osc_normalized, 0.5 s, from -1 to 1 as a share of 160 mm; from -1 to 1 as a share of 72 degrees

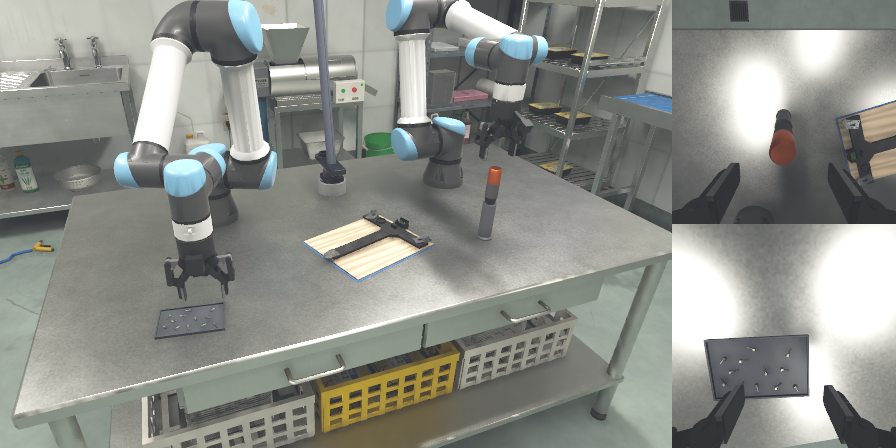R 563 -502 75, 0 0 -100, 20 98 0, 78. L 466 311 261, 0 0 -100, 0 -100 0, 85. Camera 1451 -522 700, -82 31 -48, 35 94 0

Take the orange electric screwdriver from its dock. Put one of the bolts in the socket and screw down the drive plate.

[0.087, -0.247, -0.009, -0.001, -0.001, -0.027, -1.00, 0.000, 0.000, 0.000, 0.000, 0.000, 0.000, -1.00]
